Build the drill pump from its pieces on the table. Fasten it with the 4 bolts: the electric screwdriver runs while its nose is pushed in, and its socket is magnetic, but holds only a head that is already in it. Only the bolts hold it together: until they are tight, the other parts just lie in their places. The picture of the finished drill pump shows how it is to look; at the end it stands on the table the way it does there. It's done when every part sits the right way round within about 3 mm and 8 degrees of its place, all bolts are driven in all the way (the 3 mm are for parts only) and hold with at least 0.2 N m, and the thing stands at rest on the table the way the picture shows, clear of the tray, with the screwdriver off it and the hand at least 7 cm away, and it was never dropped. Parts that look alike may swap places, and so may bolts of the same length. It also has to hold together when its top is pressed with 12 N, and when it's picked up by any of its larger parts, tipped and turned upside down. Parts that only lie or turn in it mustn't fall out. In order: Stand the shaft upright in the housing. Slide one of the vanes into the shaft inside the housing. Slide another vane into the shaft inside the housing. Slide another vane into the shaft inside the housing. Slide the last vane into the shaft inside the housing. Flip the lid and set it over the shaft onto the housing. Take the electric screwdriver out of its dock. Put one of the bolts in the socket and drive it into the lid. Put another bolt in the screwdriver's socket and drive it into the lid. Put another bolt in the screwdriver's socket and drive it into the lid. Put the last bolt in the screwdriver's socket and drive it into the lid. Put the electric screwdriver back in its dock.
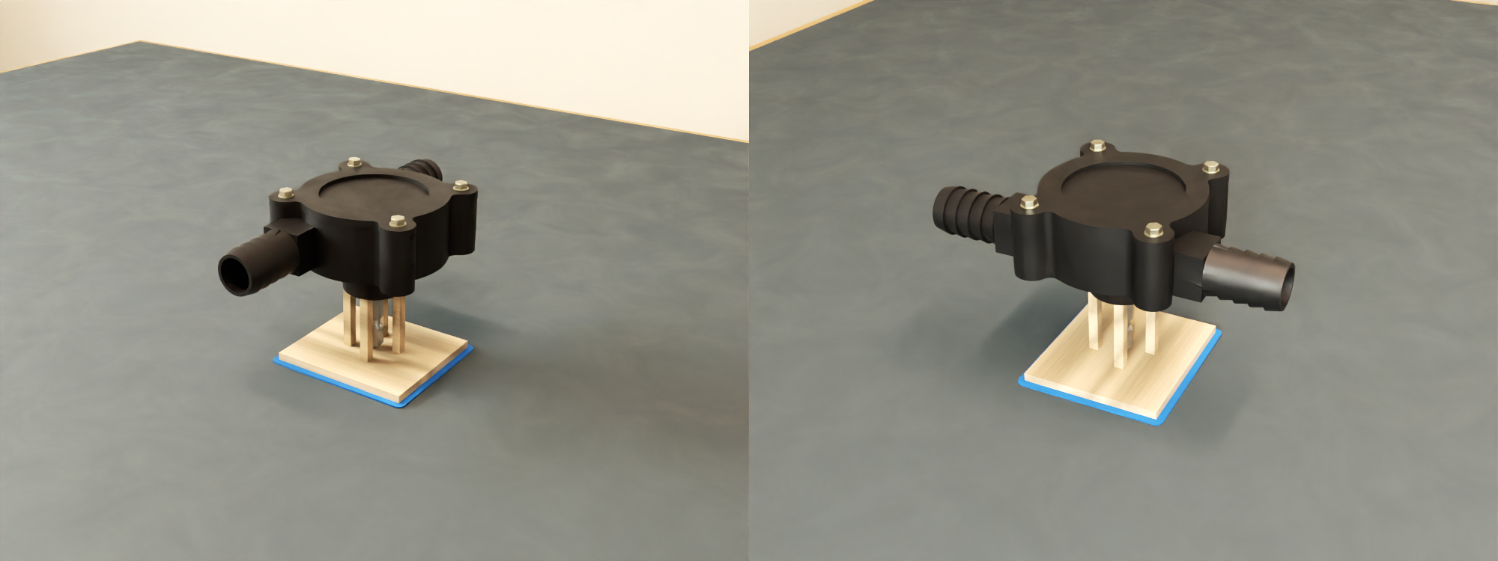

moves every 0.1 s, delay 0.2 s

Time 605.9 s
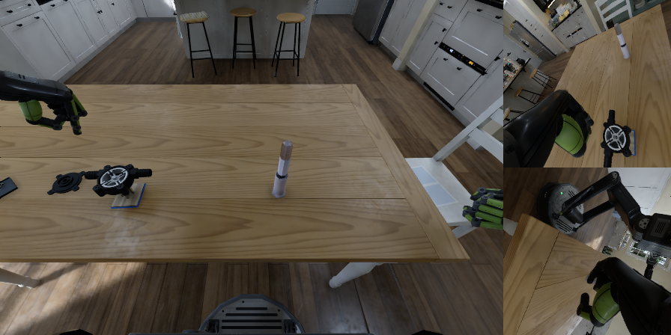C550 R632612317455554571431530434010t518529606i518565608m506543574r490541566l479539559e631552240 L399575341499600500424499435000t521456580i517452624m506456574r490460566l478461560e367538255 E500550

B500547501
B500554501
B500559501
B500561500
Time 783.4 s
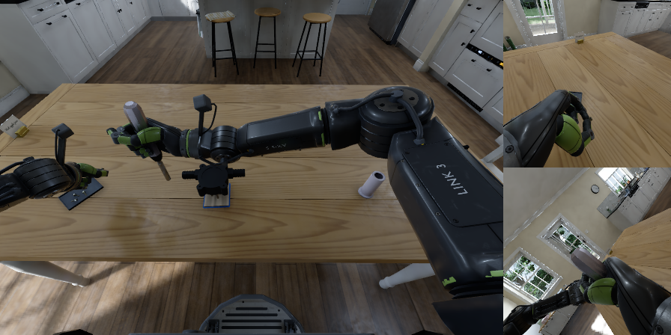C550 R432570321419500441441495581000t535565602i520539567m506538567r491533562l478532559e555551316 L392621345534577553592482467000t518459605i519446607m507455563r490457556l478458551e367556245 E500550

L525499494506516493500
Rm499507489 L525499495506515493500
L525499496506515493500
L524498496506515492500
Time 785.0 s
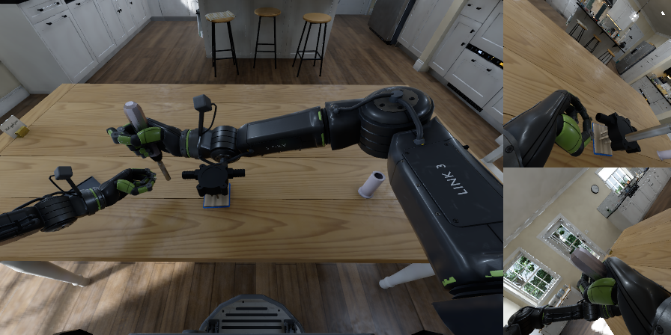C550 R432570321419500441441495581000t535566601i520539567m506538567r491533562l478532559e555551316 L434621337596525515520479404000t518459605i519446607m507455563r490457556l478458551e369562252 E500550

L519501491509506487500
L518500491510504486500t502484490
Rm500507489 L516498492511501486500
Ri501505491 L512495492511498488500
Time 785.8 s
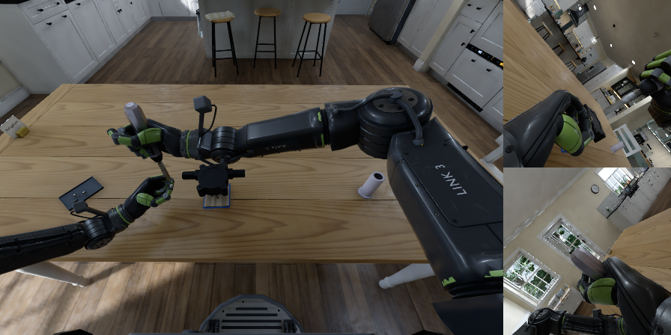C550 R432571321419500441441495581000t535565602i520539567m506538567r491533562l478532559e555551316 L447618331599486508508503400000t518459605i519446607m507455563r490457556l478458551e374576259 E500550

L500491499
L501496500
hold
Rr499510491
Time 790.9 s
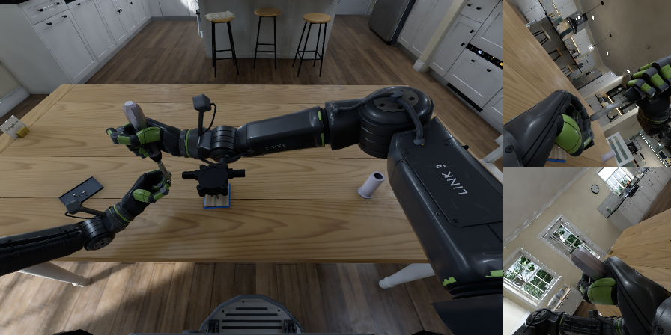C550 R431570320419500441441495581000t534566601i520539567m505538567r491534563l478532559e555551316 L447611331598481509510504401000t518459605i519446607m507455563r490457556l478458551e373574257 E500550

L502497500500497500500
Rt499503498r499510491 L500496500500489500500
L499497499500484500500
L499497497501482500500
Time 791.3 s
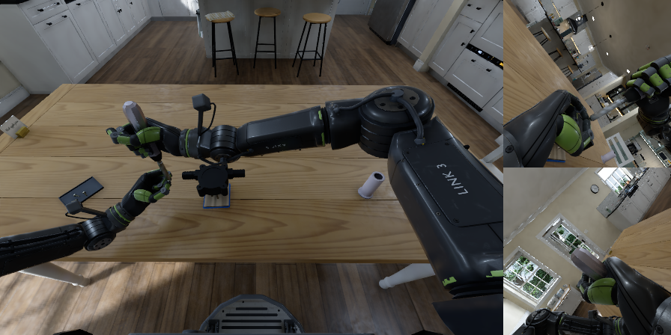C550 R432570321419501441441495581000t534566601i520539567m506538567r491534563l478532559e555550316 L447611331597480513514504401000t517459605i519446607m507455563r490457556l478458551e372574256 E500550

L500497496501482501500
L501498496500482501500
L503497497500482500500
Rm500507489 L504497498500482500500
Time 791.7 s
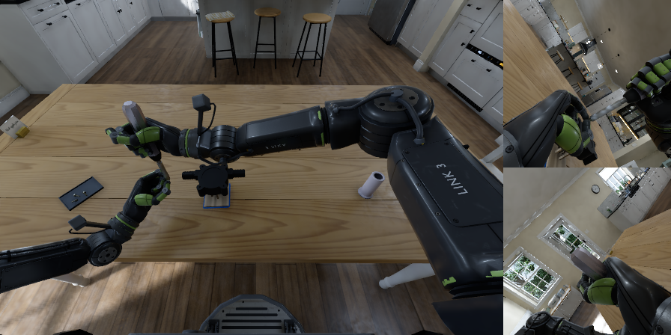C550 R431570320419500441441495581000t534565602i520539567m506538567r491533563l478532559e555550316 L446611331590480538539504408000t517459605i519446607m507455563r490457556l478458551e372576253 E500550

L503497499500482500500
L502498499500482500500
L501498499501482500500
L500497498501482500500
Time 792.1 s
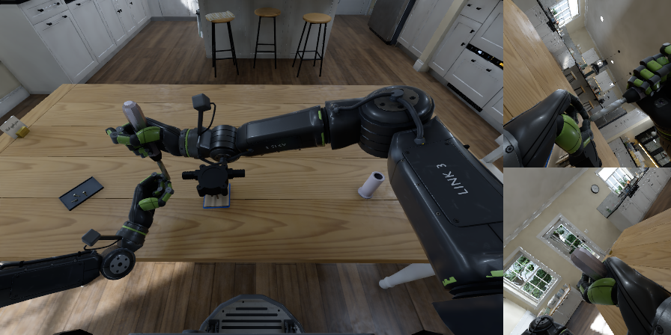C550 R431570321419501441441495581000t534565602i520539567m506538567r491533563l478532559e555550316 L446611332577480561563504422000t517459605i519446607m507455563r490457556l478458551e375583253 E500550

L501497497500482500500
Rm499507488 L502497497500482500500
L503498498500482500500
L503497499500482500500
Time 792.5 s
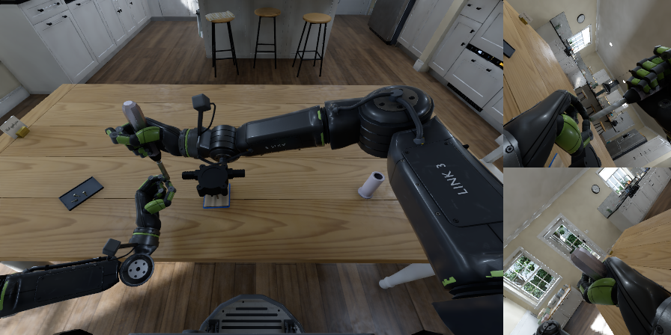C550 R431570320419500441441495581000t534565602i520539567m506538567r491533563l478532559e555550316 L446611332558480579581504442000t517459605i519446607m507455563r490457556l478458551e380592255 E500550

Rr499510490 L503497499500482500500
L502497499500482500500t504484490
L501498499500485500500
Rt500504498
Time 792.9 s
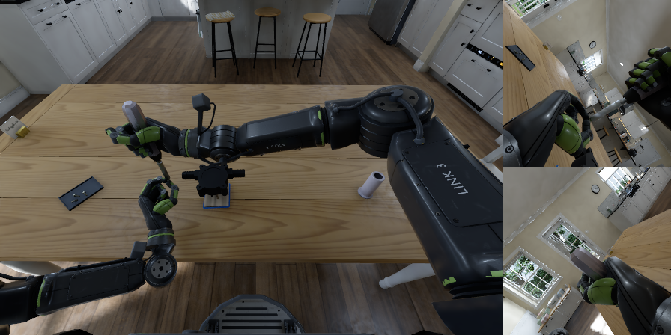C550 R431570321419501441441495581000t534565602i520539567m505538567r491533562l478532559e555550316 L445611333534480592594504466000t517459605i519446607m507455563r490457556l478458551e389603257 E500550

Rm500507489
hold
hold
Le517533445
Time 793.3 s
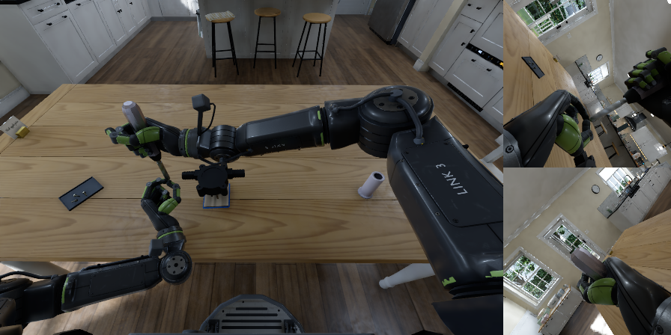C550 R431570321419501441441494581000t535565602i520539567m505538567r490533562l478532559e554550316 L445611333525480595597504475000t517459605i519446607m507455563r490457556l478458551e391605258 E500550

Rr500511491
L498497497500499501500
Rm501507488
Rt499504497 Lt504484490
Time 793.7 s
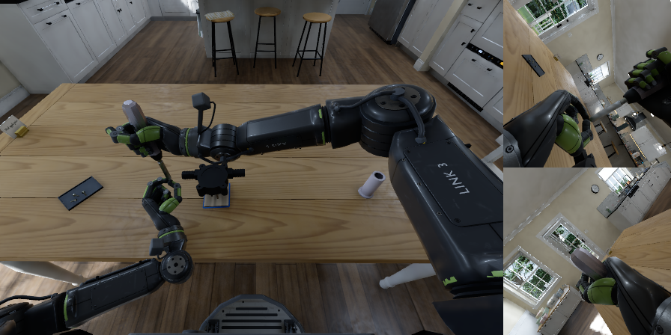C550 R431569321419501441441495581000t535565602i520539567m505538567r491533562l478532559e555550316 L445610333525480595597503475000t517459605i519446607m507455563r490457556l478458551e396613244 E500550

hold
hold
hold
Rr499510491
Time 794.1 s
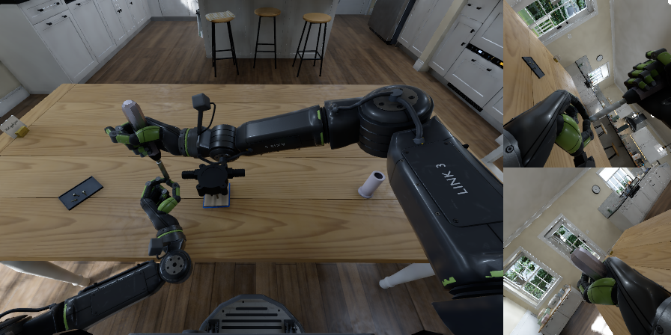C550 R431569321419500441441494580000t535565602i520539567m506538567r491533562l478532559e554550316 L445610333524480595597503476000t518459605i519446607m507455563r490457556l478458551e396613244 E500550

hold
Rm500507489
hold
Ri500505490
Rt498504498
Rm499507488
Lt504484490
Rr499510491
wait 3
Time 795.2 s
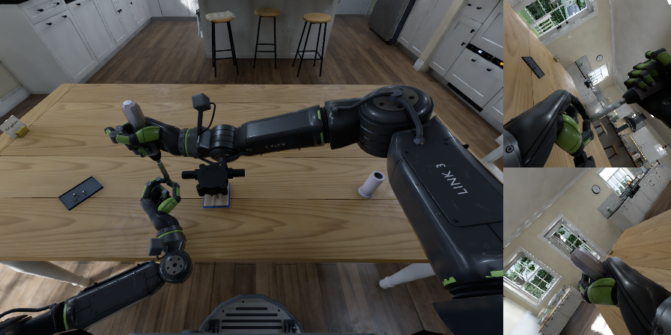C550 R431569321419500441441494580000t534565602i520539567m506538567r490534563l478532559e554550316 L445610333525480595597503476000t518459605i519446607m507455563r490457556l478458551e396613244 E500550

Rt499504497
Ri501505490
Rm500507488
hold
hold
hold
Rm501507489
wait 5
Rm500507488
hold
hold
Rr498511492
hold
hold
hold
Rm499507488r499510491
hold
hold
Rr500510491
Rl499509489
Rt500503497
hold
Rm500507489
Rl500509489
hold
hold
Rt499503499l500509489
Rm501507488
hold
hold
hold
hold
Lt505484490
Rm500507488
hold
hold
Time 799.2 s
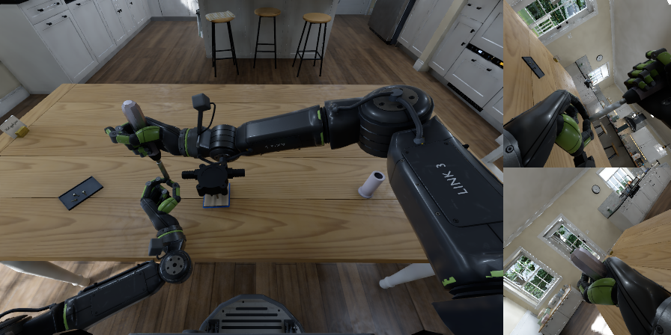C550 R431569321419500441441494581000t535565602i520539567m506538567r491533563l478532559e554550316 L445610333525480595597503476000t518459605i519446607m507455563r490457556l478458551e396613244 E500550

Rr499510491
Rl501509489
Rl500509489
Rm499507488
Rt498504497l500508489
hold
hold
hold
Rt499504498
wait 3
Rm500507489
hold
Lt505484491
hold
Ri500505490 Li504517485
hold
Rm501507488
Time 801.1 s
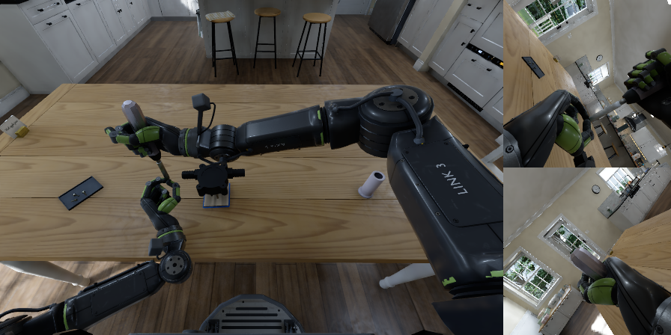C550 R431569321419500441441494580000t535565602i520539567m506538567r491533562l478532559e554550316 L445610333525480595597503476000t518459605i519446607m507455563r490457556l478458551e396613244 E500550

hold
hold
hold
hold
Ri501505490
Rm500507488
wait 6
Rm499507488
hold
hold
hold
Rl500508490
hold
hold
Rt500504497m500507488
hold
hold
hold
Rt499504497
hold
hold
Rm501507488
Rt499504498
hold
hold
hold
hold
Rm500507488
Rr499510490
hold
hold
Rt498504498
Rm499507488r499510491
L501498499t505485492i504515488
Rt499504497 Lt502493497i501508495
Lt500501500i500499500
Lt500503500i500497500
Lt501505501i500495500
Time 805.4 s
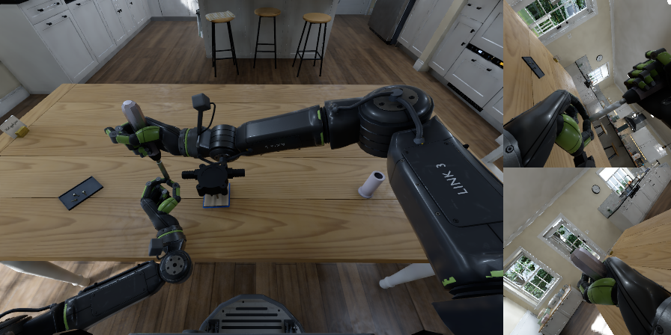C550 R431569321419500441441494581000t535565602i520539567m505538567r491533562l478532559e554550316 L445610333525480595597504476000t518459605i519446607m507455563r490457556l478458551e396613244 E500550

Lt501505501i500495500
Rm500507488
Lt502503501
hold
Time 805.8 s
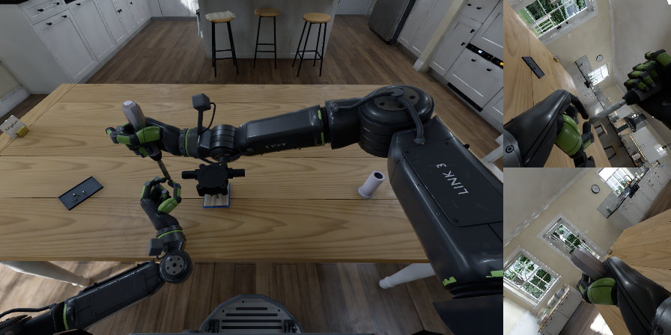C550 R431570321419501441441495581000t535565602i520539567m505538567r491533562l478532559e555550316 L445610333524480595597503476001t516464606i519441607m507455563r490457556l478458551e396613244 E500550

Lt503501500
hold
Lt503500499i500499500m500500501
Rm501507488 Lt503499499i499500500
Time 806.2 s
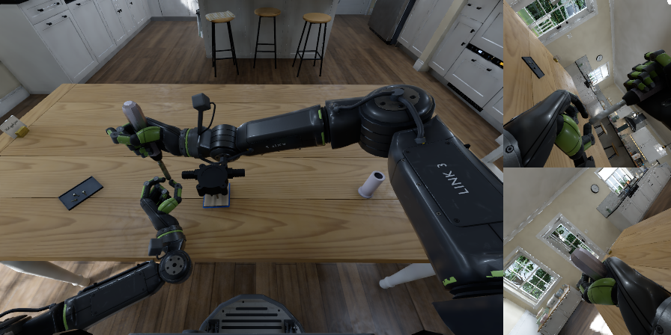C550 R431570321419501441441495581000t535565602i520539567m505538567r491533562l478532559e555550316 L445610333525480595597504476003t517466606i519441607m507455563r490457556l478458551e396613244 E500550

L500505495
Rr499511492 L498513490t502500501i500500501m500501505r500502505l500502504
R501492499501500501500 L495512490498503504500t499499500m500501510r500502510l501503509
R502483499502500502500 L492503496496506509500t498501501i500500501r500502508l501502507
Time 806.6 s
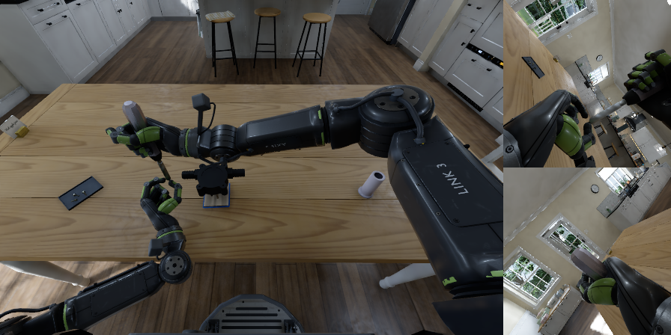C550 R431570321419501441441495581000t535565602i520539567m506538567r491533562l478532559e555550316 L445612332525480595597504476002t519465605i518441607m507455564r490458556l478458551e395613243 E500550

R515486501503501502500i500505490 L489497501495509511500m500500506l500501504
R533498503503503502500 L487495502495512511500r500500502l500500502
R547505506500504501500 L488494503496515510500
R553504508498504499500m500507488 L489494504497516510500
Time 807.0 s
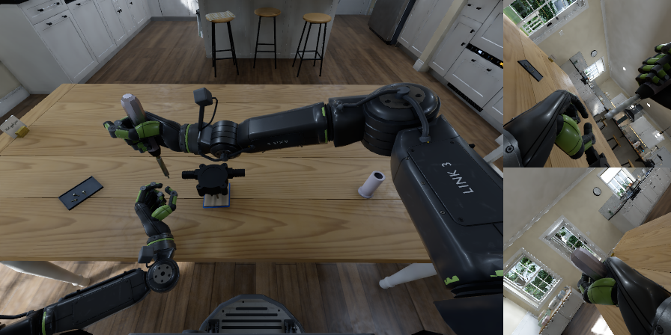C550 R436566322418500442442492581000t535565602i520539567m506538567r490534563l478532559e562551316 L441614331536489592593514465002t518466606i518440608m507456574r490460565l479461558e385603241 E500550

R550503508498504498500e541489491 L489495503498516509500
R546504509498503498500r499510491 L488496502499516509500e480460501
R535507506499502499500i501505490 L488497502500516509500
R522513502 L489498502500516510500
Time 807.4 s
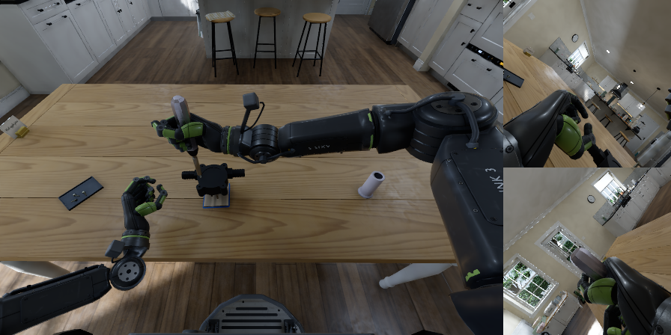C550 R456571326414499448448494585000t535565602i520539567m506538567r490534563l478532559e581551312 L436614332558499581579524443002t518466606i518440608m507456574r490460566l479461560e374587241 E500550

R511511499501501500500 L490494502501515510500
R505514498e500505500 L491496502500515511500
R502509498 L491496502500514512500
R501503499500499499500 L491495502500514512500
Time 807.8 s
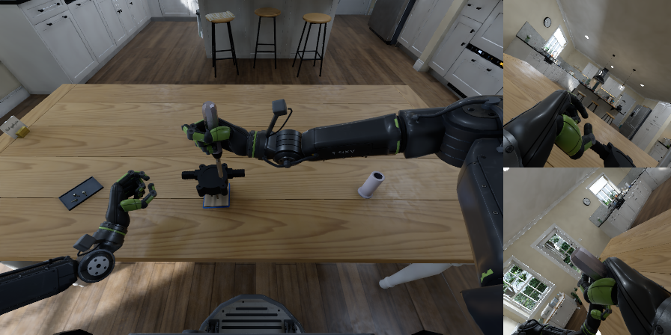C550 R465575328413499451451495587000t535565602i520539567m506538567r490533562l478532559e585552310 L432612333575509565559535427002t518466606i518440608m507456574r490460566l479461560e369573241 E500550

Rm499507489 L492495502499513513500
L493496502498511514500
L493495501496510515500
L493495501495509516500
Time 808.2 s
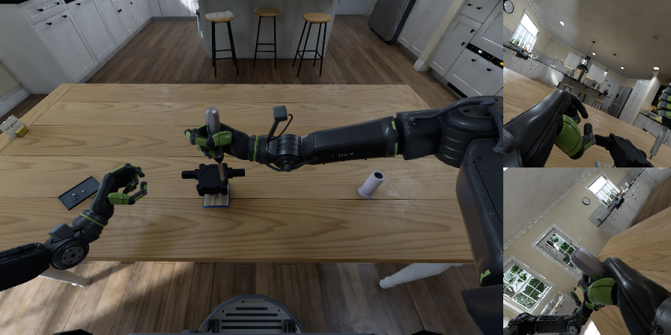C550 R465576327414499450450496586000t535565602i520539567m505538567r490533562l478532559e585551310 L428611333583526549535543417002t518466606i518440608m507456574r490460566l479461560e367563241 E500550

L494494501495507515500
Rm500507488r500510491 L495494501494505514500
L496495501495504511500
L496495501496502508500
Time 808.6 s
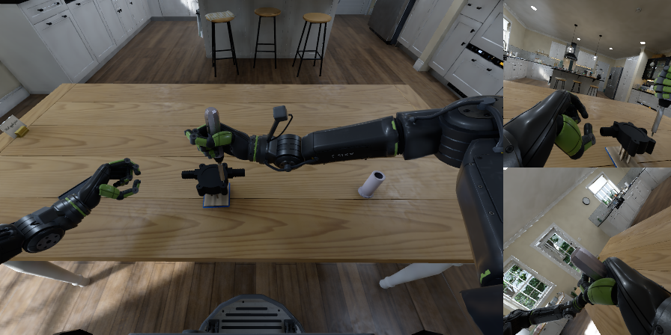C550 R465576327414499450450496586000t535565602i520539567m505538567r490533562l478532559e585551310 L425610334580547536515542410002t518466606i518440608m507456574r490460566l479461560e367555239 E500550

L497497500
L500498500499500502500
hold
hold
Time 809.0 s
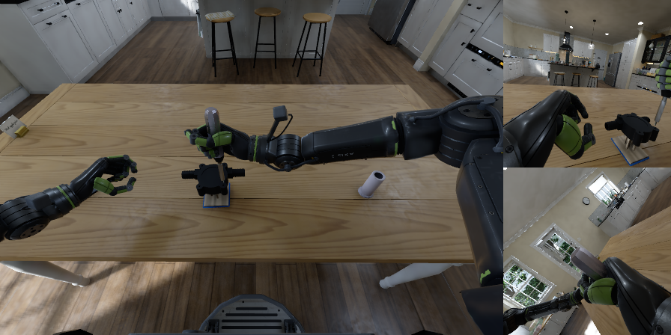C550 R465576327414499450450496586000t535565602i520539567m505538567r491533562l478532559e585551310 L423610334576557531509538408002t518466606i518440608m507456574r490460566l479461560e366552238 E500550

Rm501507488
hold
Rl501508490
Rr499510491
hold
hold
hold
Rm500507488
Rl500508490
hold
hold
hold
hold
Rm499507488
Rt499503498
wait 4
Rr499510492
Rm500507488
hold
hold
hold
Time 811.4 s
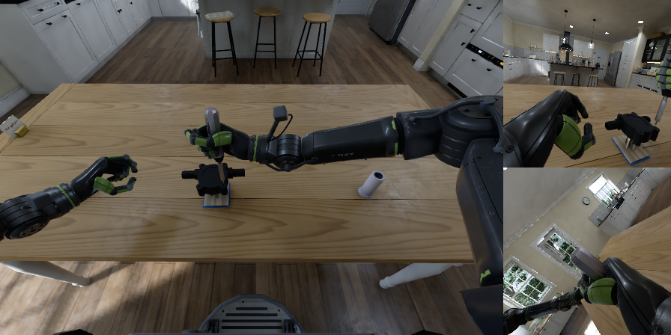C550 R465576327414499450450496586000t535565602i520539567m505538567r491533563l478532559e585551310 L423610334576558531509538408002t518466606i518440608m507456574r490460566l479461560e366552238 E500550

hold
Rm501507488
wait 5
Rr499510491
hold
Rm500507488
hold
hold
Rt499504497
hold
hold
Rm499507488
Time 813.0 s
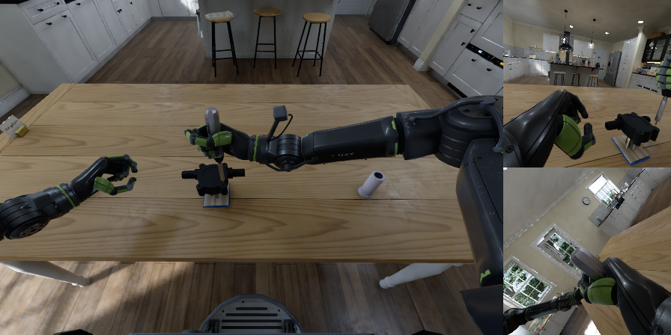C550 R465576327414499450450496586000t535566601i520539567m505538567r491533562l478532559e585551310 L423610334576558531509538408002t518466606i518440608m507456574r490460566l479461560e366552238 E500550

hold
hold
hold
hold
hold
hold
Rt499503498m500507488
hold
hold
hold
hold
Rm501507489
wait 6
Rm500507488
hold
hold
hold
R501501497
R501503495501500499500
R501504496
R501504498t500503499
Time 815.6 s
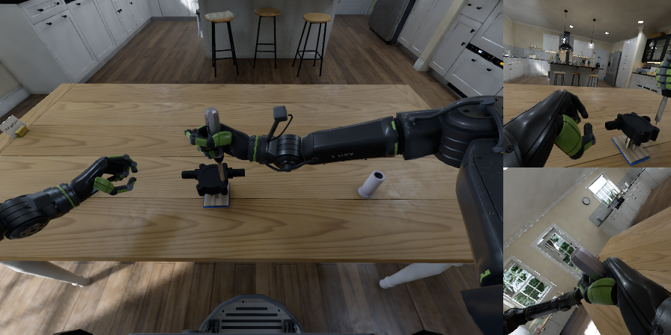C550 R465577327414499450450496586000t535565602i520539567m506538567r491533562l478532559e585552310 L423610334576558531509538408002t518466606i518440608m507456574r490460566l479461560e367552238 E500550

Rm499507488
R501500499
R501500499
hold
